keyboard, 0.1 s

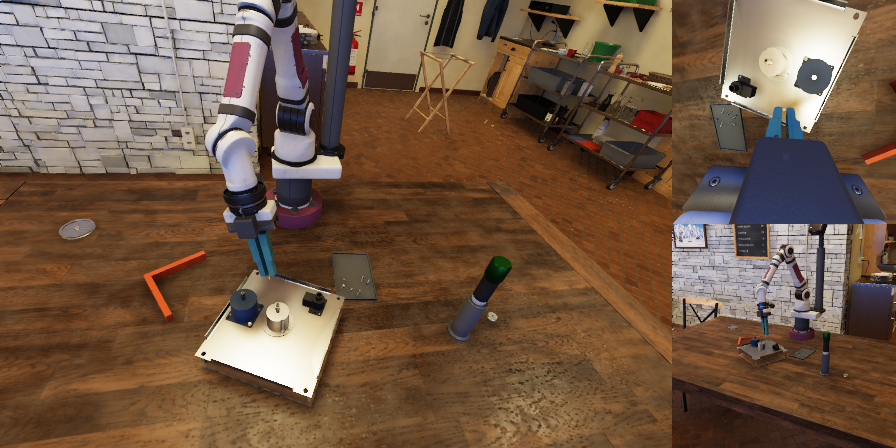R -83 453 409, 22 97 -13, -97 23 5, 6. Camera 1329, 7 62 78, 99 -11 0

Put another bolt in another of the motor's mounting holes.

> a13 f5 s4 i1 q5 j3 x6
